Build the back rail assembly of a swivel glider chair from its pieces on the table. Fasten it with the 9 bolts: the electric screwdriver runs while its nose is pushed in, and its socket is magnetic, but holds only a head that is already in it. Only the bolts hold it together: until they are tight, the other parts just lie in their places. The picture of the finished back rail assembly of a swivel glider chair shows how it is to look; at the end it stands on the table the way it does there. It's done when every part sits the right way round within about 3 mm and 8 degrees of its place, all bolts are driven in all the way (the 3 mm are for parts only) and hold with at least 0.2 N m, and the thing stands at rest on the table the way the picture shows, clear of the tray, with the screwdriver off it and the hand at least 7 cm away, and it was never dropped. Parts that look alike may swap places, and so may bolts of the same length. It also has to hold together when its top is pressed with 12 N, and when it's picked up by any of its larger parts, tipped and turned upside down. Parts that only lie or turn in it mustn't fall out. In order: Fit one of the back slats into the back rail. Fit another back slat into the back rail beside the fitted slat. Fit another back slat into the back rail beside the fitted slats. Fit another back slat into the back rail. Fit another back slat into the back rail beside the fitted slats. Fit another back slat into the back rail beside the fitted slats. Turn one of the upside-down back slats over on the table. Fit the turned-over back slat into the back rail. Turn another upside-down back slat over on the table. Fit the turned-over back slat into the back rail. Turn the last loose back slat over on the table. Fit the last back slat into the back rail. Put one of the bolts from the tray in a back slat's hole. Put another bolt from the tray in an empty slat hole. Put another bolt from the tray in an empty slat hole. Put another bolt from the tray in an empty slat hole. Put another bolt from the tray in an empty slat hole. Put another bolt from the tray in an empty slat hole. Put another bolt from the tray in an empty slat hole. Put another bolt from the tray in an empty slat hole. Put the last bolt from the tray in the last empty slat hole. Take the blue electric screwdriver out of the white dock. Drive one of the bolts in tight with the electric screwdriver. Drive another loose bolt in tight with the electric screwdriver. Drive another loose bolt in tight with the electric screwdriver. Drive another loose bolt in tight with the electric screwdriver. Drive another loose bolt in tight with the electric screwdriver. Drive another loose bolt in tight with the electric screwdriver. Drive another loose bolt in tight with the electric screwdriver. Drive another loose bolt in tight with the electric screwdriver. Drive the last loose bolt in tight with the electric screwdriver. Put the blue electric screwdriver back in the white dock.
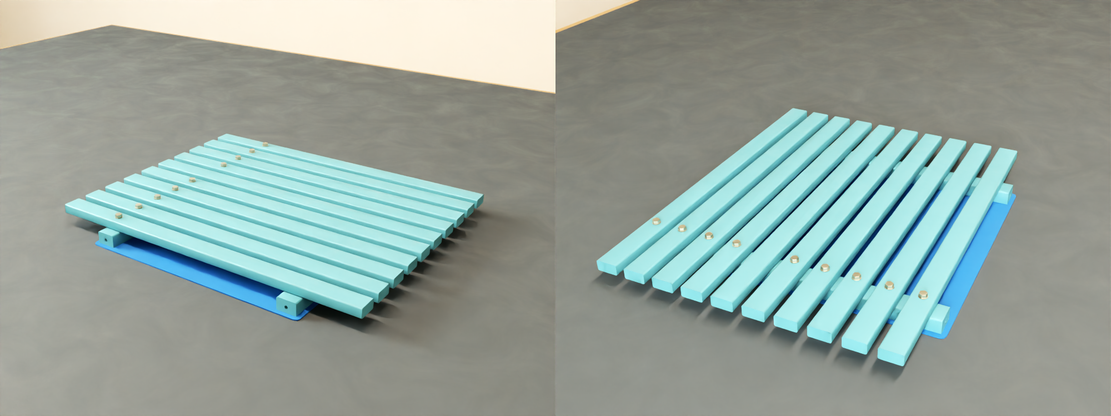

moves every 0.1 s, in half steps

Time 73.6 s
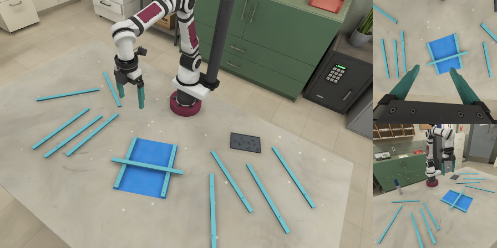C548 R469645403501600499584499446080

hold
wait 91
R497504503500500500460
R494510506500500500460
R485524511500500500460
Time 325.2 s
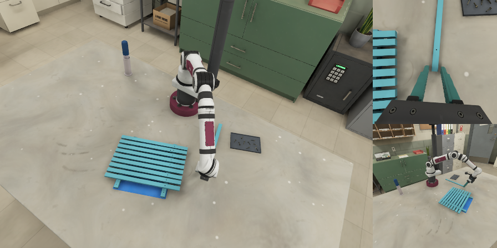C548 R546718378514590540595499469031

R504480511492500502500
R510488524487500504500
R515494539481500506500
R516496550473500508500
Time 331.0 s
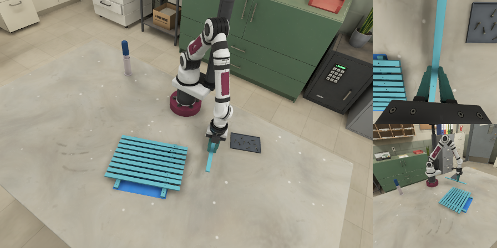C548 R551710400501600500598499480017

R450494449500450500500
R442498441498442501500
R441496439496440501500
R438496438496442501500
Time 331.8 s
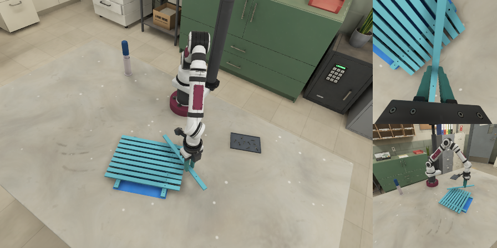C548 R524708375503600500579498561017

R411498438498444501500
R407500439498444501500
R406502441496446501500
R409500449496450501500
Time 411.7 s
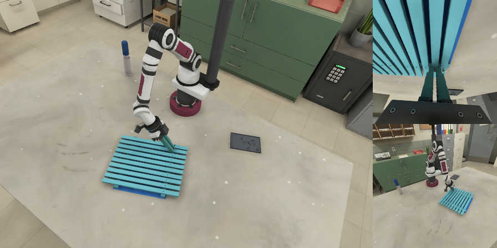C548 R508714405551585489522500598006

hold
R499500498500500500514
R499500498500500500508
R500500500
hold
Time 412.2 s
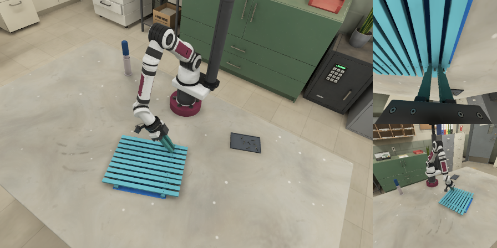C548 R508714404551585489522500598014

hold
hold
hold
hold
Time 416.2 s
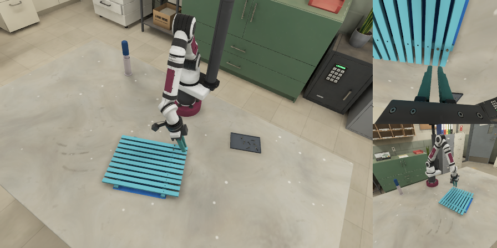C548 R522709402528596498510499599014

R571500492502484533500
R565500494501486529500
R564500497501486529500
R567500500501486529500
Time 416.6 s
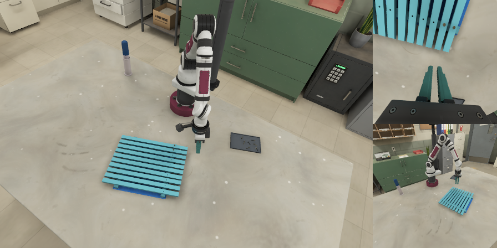C548 R537709401504600501499499600011

R573500500499486532500
R580502502498484534500
R588504506497482537500
R594504512496482539500
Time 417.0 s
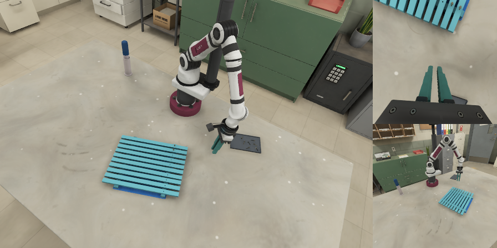C548 R555709402476597498487499599011

R593502517494482540500
R595502521493482538500
R596502524491482538500
R595502529491484537500
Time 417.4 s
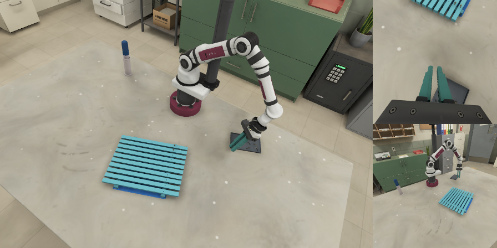C548 R575709407449585487474499597011

R594502531490484535500
R590502533489484533500
R582502533491484530500
R566506530491488526500
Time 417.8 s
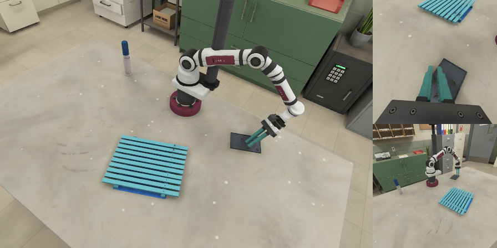C548 R594709414433569474463500593011

R545512524495492516500
R528520516497494509500
R513528507
R502526499
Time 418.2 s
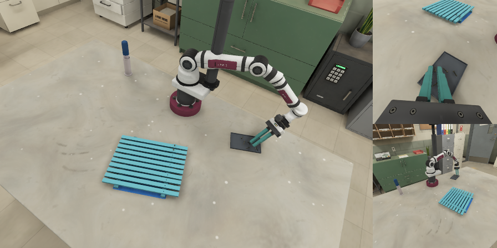C548 R599714417429564469460499592011

R497514499
hold
hold
hold
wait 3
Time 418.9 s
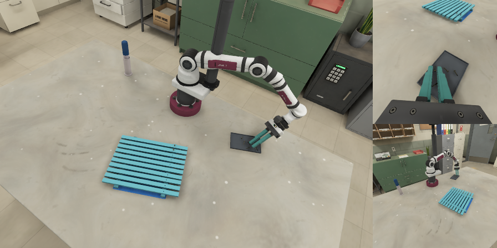C548 R599715416429564470460499592011

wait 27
R500504500
R496510499500498500500
R491514499
R493512498500498500500
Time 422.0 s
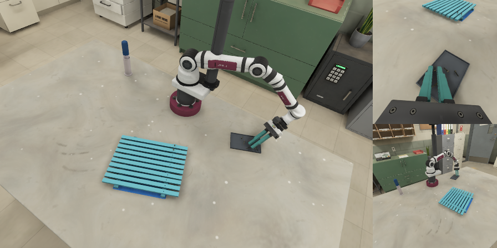C548 R598716416430564469459499591011

R496510499
R496510499
R496510499
R496508499
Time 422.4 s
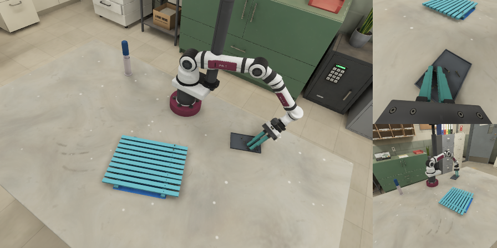C548 R597719416430564469459499591011

R497504499
R500504500
R500504500500500500489
hold
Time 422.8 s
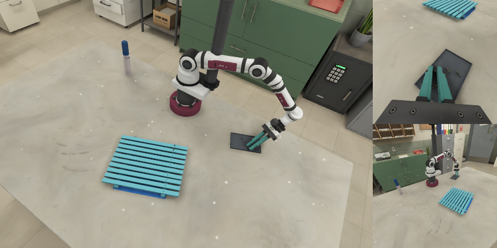C548 R597719416430564469459499591011

hold
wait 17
R500502500
R500488500
R498472501
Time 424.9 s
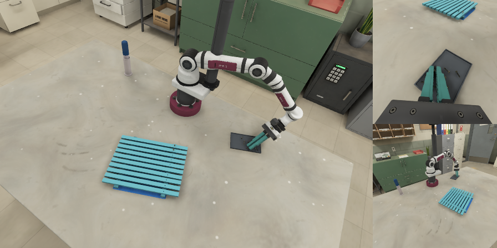C548 R597718416430564468459499591006

R491458497501502497500
R482456491505504494500
R463470482507510487500
R442486476509514481500
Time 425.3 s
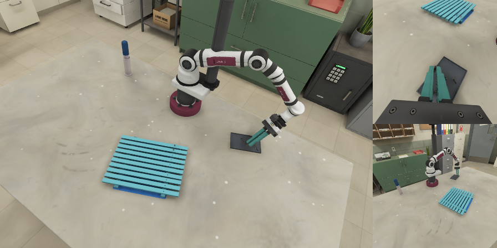C548 R592710414433569473462499592006

R421494470510518472500
R411494469512522465500
R408496474511524463500
R407496477509524462500
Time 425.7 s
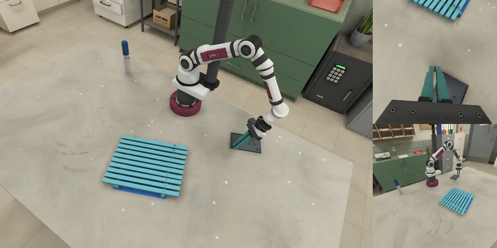C548 R574709408449585488476499597006

R407494477509524462500
R405494479506524460500
R406496481504524459500
R407496483503526457500
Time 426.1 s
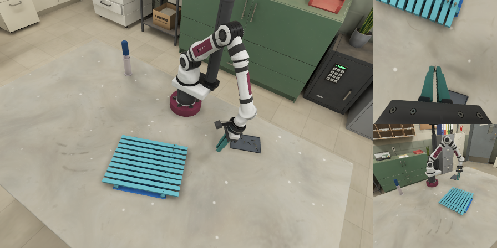C548 R555708403477597499494499600006

R405496486499526458500
R410494486499524463500
R419494490497522465500
R428494491496520468500
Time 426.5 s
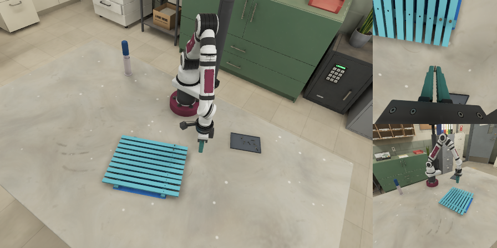C548 R536707401508600500512499599006

R431494493495518470500
R431494494493518471500
R427496496492520467500
R423496495491522465500
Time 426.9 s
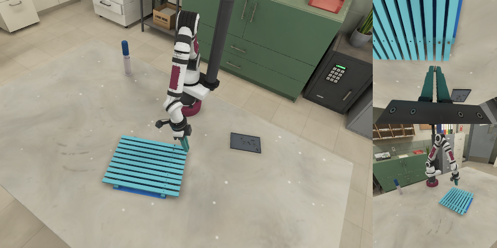C548 R521706399532595493526499597006

R427496494490520468500
R439500494490516474500
R458516494493512483500
R478528496496506493500
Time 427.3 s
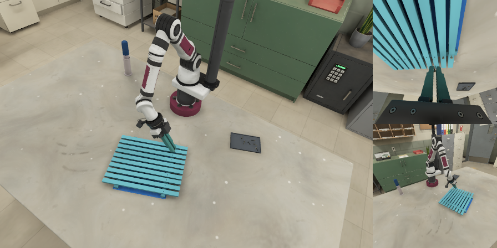C548 R508706398549585481538499593006

R489528499
R496520499
R500512500
hold
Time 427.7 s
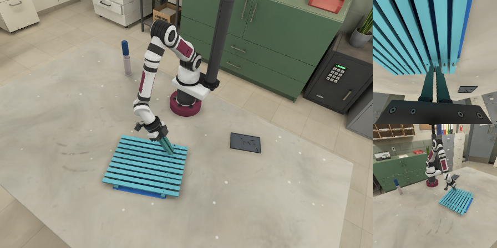C548 R507711398549585480538500592006

R500500500
hold
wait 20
R502504499
R503506501
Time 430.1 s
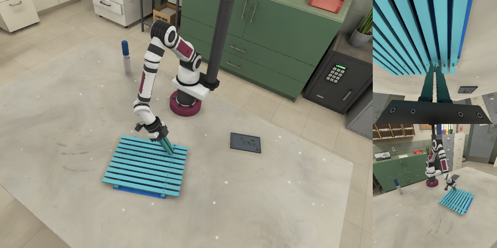C548 R507712398549585480538500592006

R501506502
R500504500
R499504498
hold
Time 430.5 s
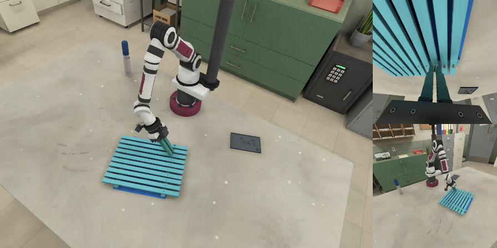C548 R507713398549585480538500592006

hold
R501500502
hold
R502502499
